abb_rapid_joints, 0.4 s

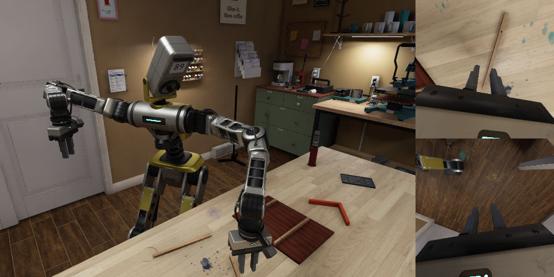R joints 128 54 -111 113 -66 91 -50, 384 -225 257, 0 0 -100, 97 26 0, 27. L joints 96 61 -117 57 -75 73 -154, 482 526 63, 0 0 -100, 54 -84 0, 24. Torso joints 348. Base. Camera 1049 620 679, -87 -34 -36, -36 93 0
T_ROB_R: MoveAbsJ [127.6,53.8,-111.0,112.9,-66.4,91.2,-49.7], vmax, fine, tool0;
T_ROB_R: g_MoveTo 27.2;
T_ROB_L: MoveAbsJ [96.2,61.4,-117.4,57.4,-75.1,73.5,-154.0], vmax, fine, tool0;
T_ROB_L: g_MoveTo 24.4;
Set_torso [347.5];
Set_base [0.0,0.0,0.0];

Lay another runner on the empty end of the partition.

T_ROB_L: MoveAbsJ [89.9,55.6,-116.2,50.5,-72.5,69.9,-155.3], vmax, fine, tool0;
Set_base [-0.1,0.0,0.0];
